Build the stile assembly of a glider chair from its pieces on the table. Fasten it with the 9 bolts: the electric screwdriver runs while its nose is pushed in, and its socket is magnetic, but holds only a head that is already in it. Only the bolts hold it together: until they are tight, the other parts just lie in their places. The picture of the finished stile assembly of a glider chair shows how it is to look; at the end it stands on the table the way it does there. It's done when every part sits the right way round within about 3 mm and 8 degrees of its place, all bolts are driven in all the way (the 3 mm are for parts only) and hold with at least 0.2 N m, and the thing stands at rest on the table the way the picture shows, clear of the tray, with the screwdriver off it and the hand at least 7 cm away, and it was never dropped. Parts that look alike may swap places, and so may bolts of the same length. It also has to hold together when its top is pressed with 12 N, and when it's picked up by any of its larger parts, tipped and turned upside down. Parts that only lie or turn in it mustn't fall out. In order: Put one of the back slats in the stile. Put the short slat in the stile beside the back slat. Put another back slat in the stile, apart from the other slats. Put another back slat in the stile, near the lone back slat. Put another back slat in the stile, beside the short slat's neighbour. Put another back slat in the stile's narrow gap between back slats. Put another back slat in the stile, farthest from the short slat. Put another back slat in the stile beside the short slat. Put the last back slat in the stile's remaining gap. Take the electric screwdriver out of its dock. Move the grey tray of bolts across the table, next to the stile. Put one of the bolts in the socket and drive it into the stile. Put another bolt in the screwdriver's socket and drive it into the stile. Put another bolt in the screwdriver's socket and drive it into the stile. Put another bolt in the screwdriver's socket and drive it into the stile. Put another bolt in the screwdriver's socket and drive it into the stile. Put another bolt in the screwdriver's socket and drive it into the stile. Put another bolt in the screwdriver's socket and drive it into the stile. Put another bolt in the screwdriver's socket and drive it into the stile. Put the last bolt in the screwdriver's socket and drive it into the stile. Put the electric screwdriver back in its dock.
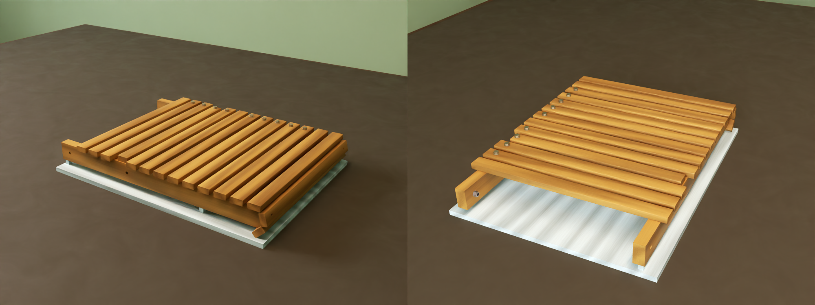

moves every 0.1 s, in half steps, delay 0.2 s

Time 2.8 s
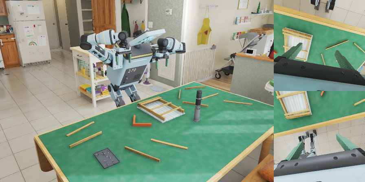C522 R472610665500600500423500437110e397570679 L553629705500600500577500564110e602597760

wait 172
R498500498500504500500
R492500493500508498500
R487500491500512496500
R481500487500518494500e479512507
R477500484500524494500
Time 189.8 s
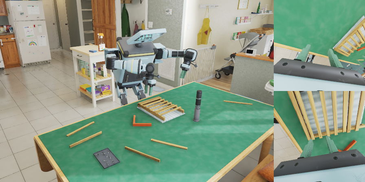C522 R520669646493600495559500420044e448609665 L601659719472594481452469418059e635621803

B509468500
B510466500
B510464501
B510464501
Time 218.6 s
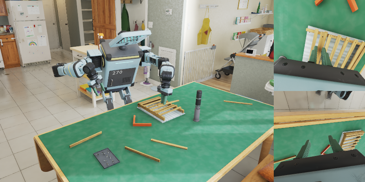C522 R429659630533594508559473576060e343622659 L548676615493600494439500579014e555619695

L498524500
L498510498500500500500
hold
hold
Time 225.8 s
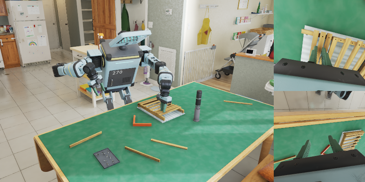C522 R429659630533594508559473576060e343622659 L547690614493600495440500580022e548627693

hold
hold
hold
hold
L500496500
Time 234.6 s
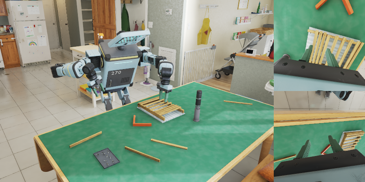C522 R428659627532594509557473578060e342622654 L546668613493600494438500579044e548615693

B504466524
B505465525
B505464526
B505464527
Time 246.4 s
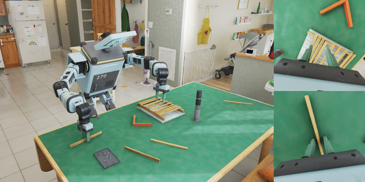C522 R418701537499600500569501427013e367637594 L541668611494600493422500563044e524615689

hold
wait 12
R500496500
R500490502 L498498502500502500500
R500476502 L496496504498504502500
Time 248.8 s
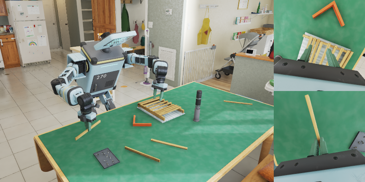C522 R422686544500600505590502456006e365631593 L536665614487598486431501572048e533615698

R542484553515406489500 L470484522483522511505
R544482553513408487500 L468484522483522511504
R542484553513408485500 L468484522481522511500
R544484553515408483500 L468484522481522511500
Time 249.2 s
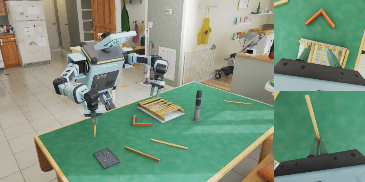C522 R432682557499599516595495532006e370630593 L528661619475594476444506583052e542617709

R542482551513408481500 L468482520481522511500
R542482553514408477500 L468482520481522511504
R540482555514410475500 L468482522479522509500
R540482555514410475500 L468482520479520509500
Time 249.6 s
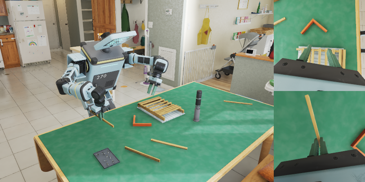C522 R440679567499597524559481579006e374630593 L522658623465589469456514589052e546619715

R542482555514410471500 L470484522479520509500
R544484555514412469500 L472484522477520506503
R544486555514412467500 L470482522477520506500
R544484553515412465500 L468482522477518506500
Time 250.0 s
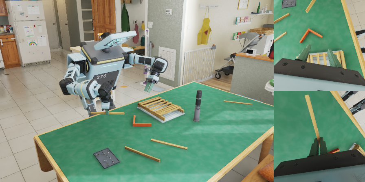C522 R450675580499594535484466592006e381631593 L515654628454580461470528591059e550624725

R542484553515414463500e532488502 L470482522475518506500
R540484555515414461500 L470480522475518506504
R538482553515418459500 L470480524475516506500
R540484553515418457500e532504506 L470482524475516506500
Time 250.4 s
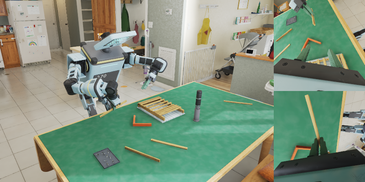C522 R459671592498590544424470558006e388630594 L508649633446570454481543588063e552628732

R540482551515418455500e530490504 L470482524476516504500e506516532
R540480553516418451500 L468482524474516504503
R542478553516420449500 L470482522474514504500
R540482551514424451500 L472484520476512504500
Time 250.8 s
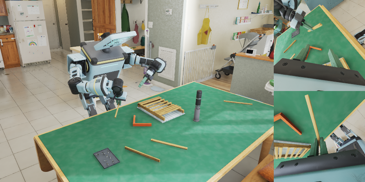C522 R468667603498585553400498499006e396630595 L502645638438559448490559580066e554632739

R539484547513430453500 L477484516478510502500
R531486540511442457500e527500510 L479486515482510503503
R522490530508458469500 L483488513484508503500
R515494519505474480500 L485490511486506501500
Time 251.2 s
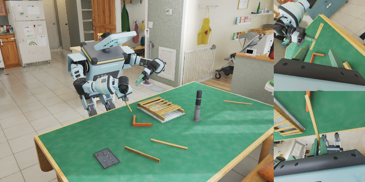C522 R476664614497580560419533452006e403632598 L496642641432549445495572570069e554636743

R507498509503488490500 L489492509490506501500
R502498502 L491494507492504501500
L494498504494502502500
L496498502
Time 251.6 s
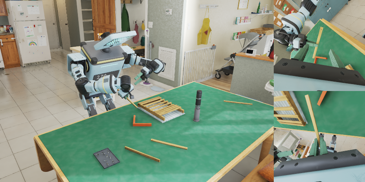C522 R478663616498579562429542443006e405632599 L494640643430543443497577563069e553638746

hold
hold
hold
hold
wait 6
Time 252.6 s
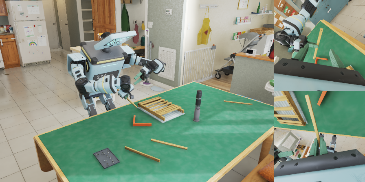C522 R478663616498579562429542444006e405632599 L493640644429542443497578562069e553638746

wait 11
R500500502 L500500500500500500503
R502502506498508504500 L502502502504498504500
R505502512495522510500 L506502506511494509491
R510502523493542518500 L513502511521488516500
R516502533488560523500 L519502515530482524482
R519502541488572527500e477488490 L525506520540476533500
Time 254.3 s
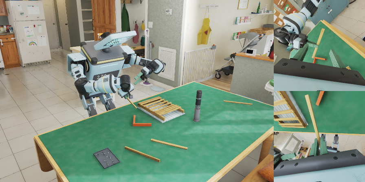C522 R479663618501580560421537451006e404633599 L494640645429542443491574567065e553638747

R521500544490582527500 L528508522547472538491
R519500543492584525500 L530506524549470540500
R519502543494586522500e486478493 L530504524551470540491e505478536
R519502541499586518500e488462493 L530504526551470540500
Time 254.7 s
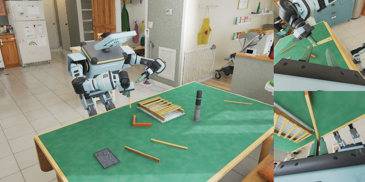C522 R483663628516587546401514507006e399630596 L501642650429542443457539581045e554636755

R519500540501584516500 L530504524549470538500
R517498537503582512500 L530506524547472538491
R517500539507580509500e508478501 L530506524545474537500
R517500537510578507500 L528502524546474535491
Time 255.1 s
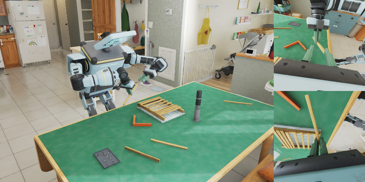C522 R487664636528590533419504558006e398624596 L506642654430542443436499577029e555632761

R515500537510578505500 L528502522546472535500
R513500539512578503500 L528504522546472535492
R515500539514578499500e531538512 L526508522546474535500
R519498541516582495500e542588523 L525508520544474535500
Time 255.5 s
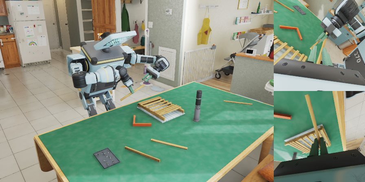C522 R490664644540590519464497593006e401620596 L512643660430542442429457555012e554630767

R521498542521586491500e550592532 L517508513538478531500
R521496540523586488500 L506510504530482522500
R519498540523584484500 L490516493523488516500
R517498539526582480500 L477518482513492511503
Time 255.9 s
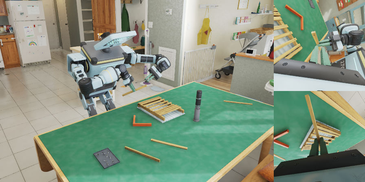C522 R495663654552586501530481593006e412635602 L517645663430542443437426523010e554628772

R515500535523570482500 L470522476
R512500527519552485500 L466524475500500500497e504504474
R507500517511532491500 L466522475500500500500
R502500506504516494500 L470518476
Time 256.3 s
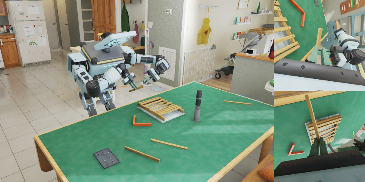C522 R498663662559579486567461563006e421642610 L511650659430542443440422516011e555629767

L477512480
L487508487
L492506493
hold
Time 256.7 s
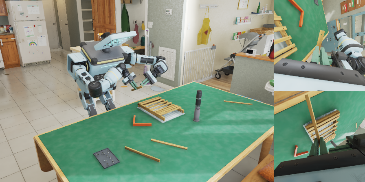C522 R498663663560578483571458557006e423644612 L506653655430542443440422516006e555630763

hold
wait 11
L500502498
L500504496
L498504496
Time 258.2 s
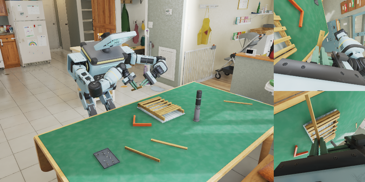C522 R498663663560578483571458557006e422644612 L506653654430542443440422516006e555631762

L498504496
L496504496
L494504496
L494502496
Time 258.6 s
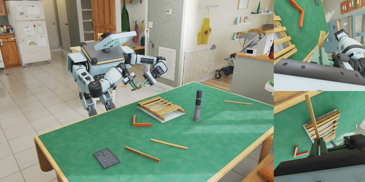C522 R498663663560578483571458557006e422644612 L505654653430542443440422516006e555631761

L494502496
hold
L498502498
L498502498
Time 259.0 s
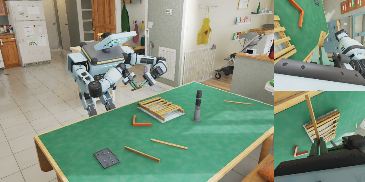C522 R498663663560578483571458557006e422644612 L504655652430542443440422516006e555632760

L498502498
L498502498
L496502498
hold
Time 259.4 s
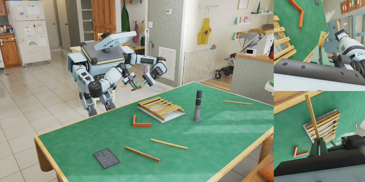C522 R498663663560578483571458557006e422644612 L504655652430542443440422516006e555632759

L500500500
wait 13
L500498502
L500498502500500500519
hold
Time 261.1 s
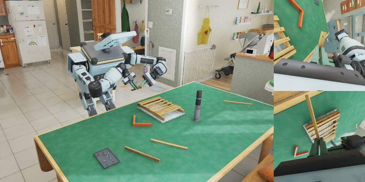C522 R498663663560578483571458557006e422644612 L504655652430542443440422516006e555632759

hold
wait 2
L498502498
L496502498
L496502498
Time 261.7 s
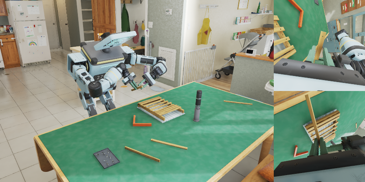C522 R498663663560578483571458557006e422644612 L504655652430542443440422516025e555632760

L498502498
hold
hold
hold
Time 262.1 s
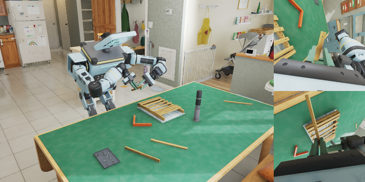C522 R498663663560578483571458557006e422644612 L503655651430542443440422516025e555632759

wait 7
L498500500500500500475
hold
hold
hold
hold
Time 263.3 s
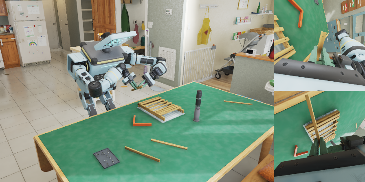C522 R498663663560578483571458557006e422644612 L503655651430542443440422516014e555632759

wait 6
R500500500500500500529
hold
hold
hold
hold
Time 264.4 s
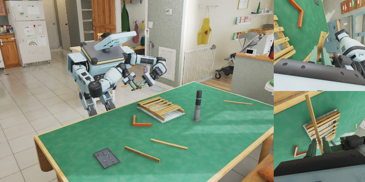C522 R498663663560578483571458557028e422644612 L503655651430542443440422516014e555632759

R496494502
R490486503 L502500500
R480474505 L502498500
R470464502500500500505e497470488 L506498502
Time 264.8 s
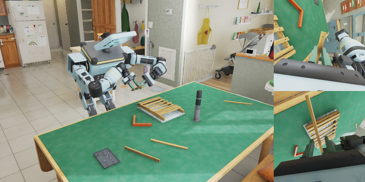C522 R498662663560578483571458557035e423643612 L503655651430542443440422516014e555632759

R458462493502500502500 L512494507502500496500
R449468482504498504500e468464470 L519494511507500490500
R442480466506498506500 L525500510514502479500
R438490447505496508500 L529510508522502470500
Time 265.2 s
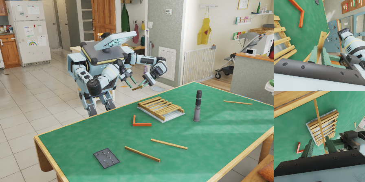C522 R489654662559579485571458557040e419637607 L505654653431546444438423514014e555630760

R437502435507496509500 L526520500529504458500
R435508429509496511504e393506460 L525526494534506450500
R431510429509496511500 L527528490534510446500
R429510431509496511506 L531526490530518444500
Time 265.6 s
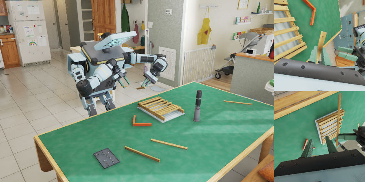C522 R477653651555583490571459557040e406637600 L510657654443569455421438505014e556624756

R433510435507496511500 L529528488522532445500
R435510435507496511500 L529530484514548449500
R435510435509496511500 L529532482509562457500e481480432
R433508433509496509505 L530530480505572462500
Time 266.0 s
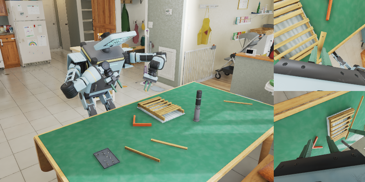C522 R462655636549587497573462557047e382638594 L517663651471593478404473512014e555615739

R433508431507496509500 L528532478502576470500
R435512429507496511503 L524538480502574476500
R437508433509496511500 L519536481499562484500
R435506435509496511500 L515540487499546492500
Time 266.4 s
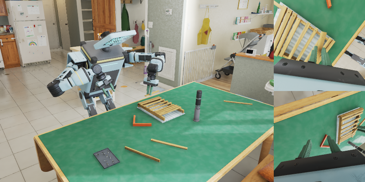C522 R447657621543590504573463557055e358636596 L523670647488599492420495560014e551613726

R433506433507496511500 L509544493500526496500
R433506431507496511504 L506544496
R438506437507496509500 L502536498
R448502448506496506500 L500522500
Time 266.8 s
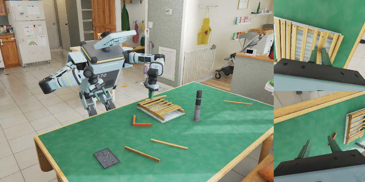C522 R433659606535593511574465557059e342632600 L526679644493600495440500580014e549617722

R463502463504498506500 L498510500
R476502476
R491502489502500502500
hold
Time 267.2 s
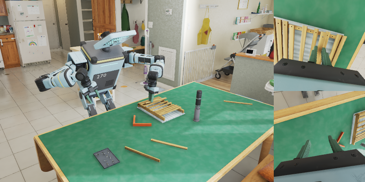C522 R423659596531594515575466557059e334629604 L526683644493600495440500580014e549619721

hold
hold
hold
hold
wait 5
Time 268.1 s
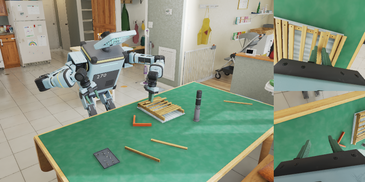C522 R423659596530594516575466557059e334629604 L526683644493600495440500580014e549619721

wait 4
L502506500500502500500
L502510498
L502514498
L500516496
L500514498
L500508500
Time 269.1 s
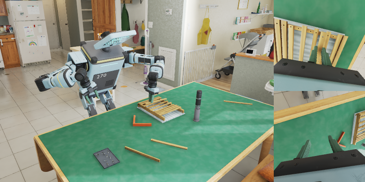C522 R423659596530594516575466557059e334629604 L526685644493600495441500581014e549620721

hold
L498502502
L498504502
L498504502
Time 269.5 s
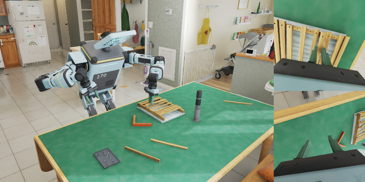C522 R423659596530594516575466557059e334629604 L526687644493600495441500580014e548621721

L498502504
L496502504
L498502500
L500502498
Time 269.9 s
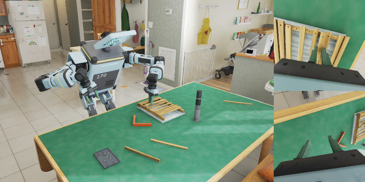C522 R423659596530594516575466557059e334629604 L526688644493600495441500581014e549622721

L502502496
L502504496
L502504496
L502502496
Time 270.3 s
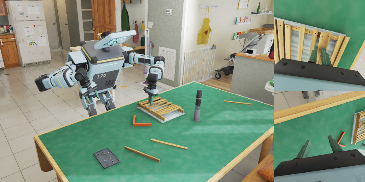C522 R423659596530594516575466557059e334629604 L526688644493600495441500580014e548622720

L500502498
hold
L498502502
L498502504
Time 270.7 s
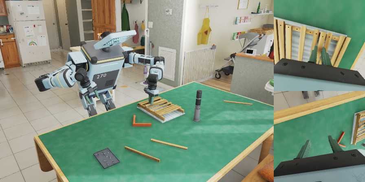C522 R423659596530594516575466557059e334629604 L526689643493600495440500580014e548622720

L498502504
L498502504
L498502500
L500502498
